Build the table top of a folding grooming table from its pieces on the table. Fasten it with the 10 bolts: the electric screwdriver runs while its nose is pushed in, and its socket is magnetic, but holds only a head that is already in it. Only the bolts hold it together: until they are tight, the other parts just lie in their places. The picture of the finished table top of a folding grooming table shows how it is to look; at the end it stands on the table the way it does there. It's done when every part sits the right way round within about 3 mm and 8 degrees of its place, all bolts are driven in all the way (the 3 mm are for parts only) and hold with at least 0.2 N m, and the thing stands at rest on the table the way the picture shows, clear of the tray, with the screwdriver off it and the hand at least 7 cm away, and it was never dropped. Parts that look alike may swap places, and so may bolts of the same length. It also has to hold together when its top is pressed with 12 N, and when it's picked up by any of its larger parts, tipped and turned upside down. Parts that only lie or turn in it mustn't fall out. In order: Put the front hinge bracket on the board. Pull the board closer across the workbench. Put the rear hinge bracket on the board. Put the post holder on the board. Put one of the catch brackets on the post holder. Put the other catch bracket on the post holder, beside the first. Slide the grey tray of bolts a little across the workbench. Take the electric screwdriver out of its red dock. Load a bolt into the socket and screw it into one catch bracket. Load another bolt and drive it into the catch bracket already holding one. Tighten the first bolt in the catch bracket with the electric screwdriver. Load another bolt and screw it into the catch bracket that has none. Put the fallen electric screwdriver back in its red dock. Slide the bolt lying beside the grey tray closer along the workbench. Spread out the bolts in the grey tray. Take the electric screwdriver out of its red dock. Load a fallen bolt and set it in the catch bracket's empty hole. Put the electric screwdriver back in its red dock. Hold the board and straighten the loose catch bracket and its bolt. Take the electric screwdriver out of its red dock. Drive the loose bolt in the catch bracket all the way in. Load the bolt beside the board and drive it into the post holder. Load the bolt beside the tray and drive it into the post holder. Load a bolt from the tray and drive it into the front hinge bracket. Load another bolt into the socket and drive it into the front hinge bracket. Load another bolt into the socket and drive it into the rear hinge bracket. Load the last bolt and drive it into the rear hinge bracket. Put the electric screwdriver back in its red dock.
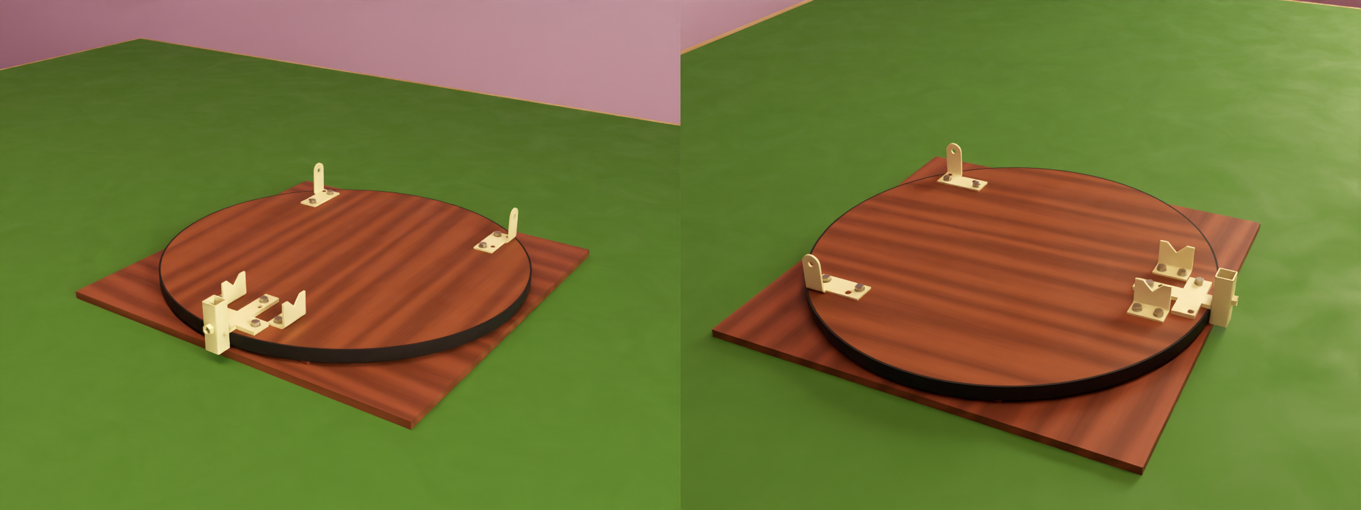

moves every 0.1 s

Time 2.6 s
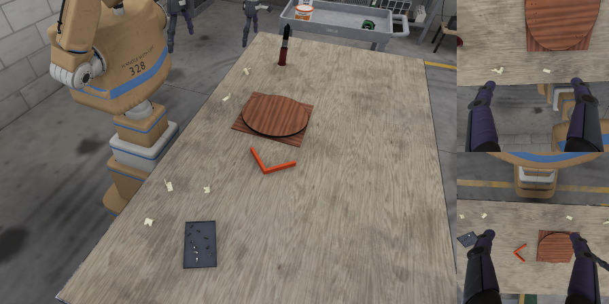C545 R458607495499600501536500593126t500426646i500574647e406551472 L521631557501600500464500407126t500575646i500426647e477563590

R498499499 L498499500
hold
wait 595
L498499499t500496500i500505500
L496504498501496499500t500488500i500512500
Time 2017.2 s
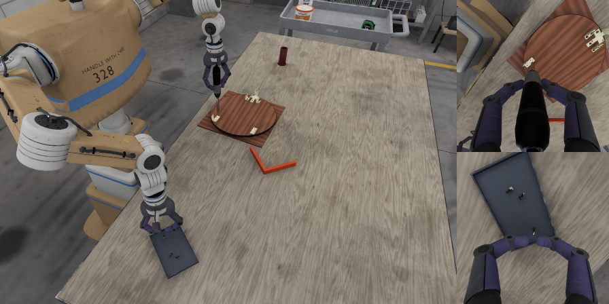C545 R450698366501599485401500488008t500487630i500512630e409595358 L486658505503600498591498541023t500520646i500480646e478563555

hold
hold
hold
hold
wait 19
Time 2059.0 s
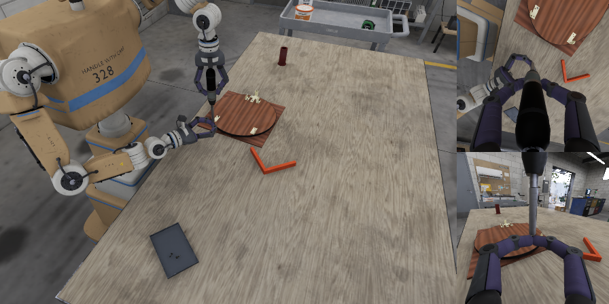C545 R485672463582499557557500418000t500493630i500505631e381663391 L484637463502600496600498509023t500520646i500480646e467554519

R500497501500493499500
R500498500500488500500
R499499500500497500500t500506497i500488491
R498499501500509500500t500503498i500492494e493506509
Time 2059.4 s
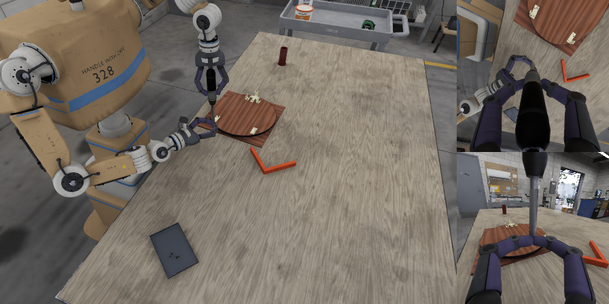C545 R485672463579498561561500421000t500493630i500505631e384661388 L484637463502600496600498509023t500520646i500480646e467554519

R497499502500516500500t500502499i500494495
R498499502500516500500
R500499501500504500500i500493495
R501500500500492500500t500503498i500492494
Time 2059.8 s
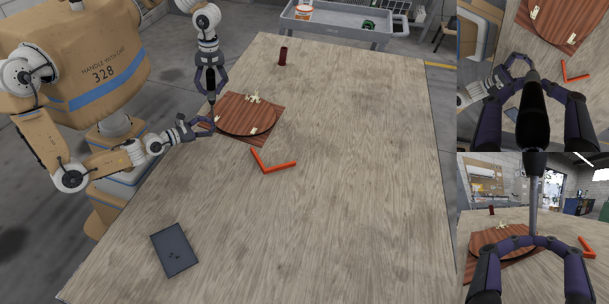C545 R485672463586498550550500414000t500493630i500505631e380665394 L483637463502600496600498509023t500520646i500480646e467554519

R500500499500491500500t500504498i500491494
R499499499i500490493
Rt500505498
Rt500505497i500489492
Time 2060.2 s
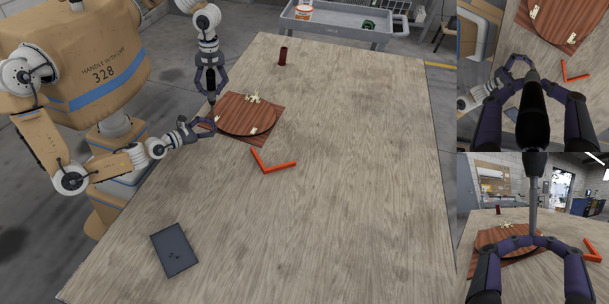C545 R485672463582498557557500418000t500493630i500505631e382663390 L484637463502600496600498509023t500520646i500480646e467554519

Rt500506497i500488492 L499498501
Ri500487491
Rt500507496i500487490
Ri500486490
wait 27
R499499501
R499500500
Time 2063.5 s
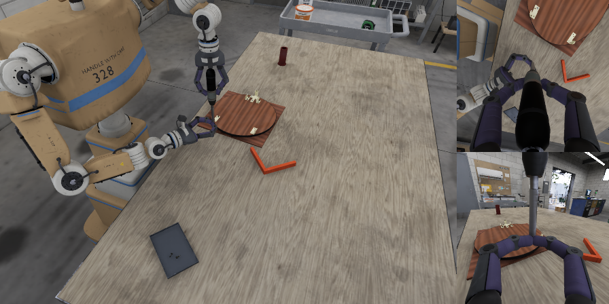C545 R485672463582498557557500418000t500493630i500505631e382663390 L484637463502600496600498509023t500520646i500480646e467554519

R499501500
R498503501
R498505501i500486489
R498506502500498500500 Lt500477489
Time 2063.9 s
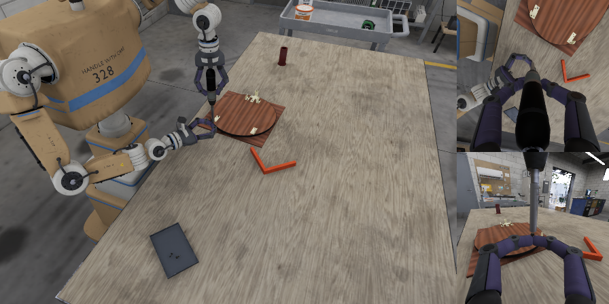C545 R484674463582498557557500418000t500493630i500505631e381663391 L484637463502600496600498509023t500520646i500480646e467554519

R497507503500496500500
R496507503500496500500
R496505503500496500500
R498502502
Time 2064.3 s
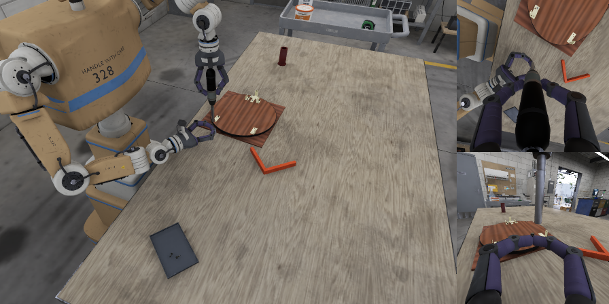C545 R483677464579498562562500421000t500493630i500505631e382663390 L484637463502600496600498509023t500520646i500480646e467554519

hold
hold
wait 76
R500496500
R501493499
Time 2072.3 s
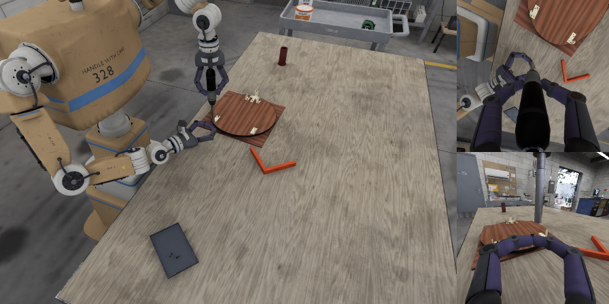C545 R483677464579498562562500421000t500493630i500505631e383663390 L484637463502600496600498509023t500520646i500480646e467554519

R502492498
R502491497
R501492498
R500493500
